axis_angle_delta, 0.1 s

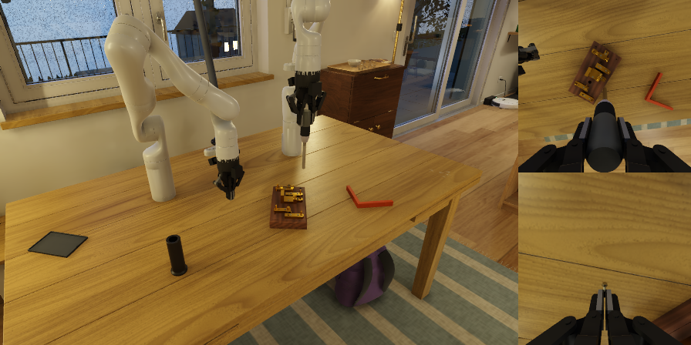R 330 -174 89, 0 -1 -100, -19 98 -1, 2. L 454 53 348, 1 -2 -100, 16 99 -1, 31. Camera 1186 -616 687, -73 49 -48, 57 82 -3

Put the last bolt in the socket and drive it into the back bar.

right position: 0.1 -0.2 0.5; rotation: 0.03 0.01 -1.00 14.0; gripper: 0.0
left position: 0.0 0.0 0.1; rotation: -0.56 -0.27 -0.78 0.2; gripper: 0.0
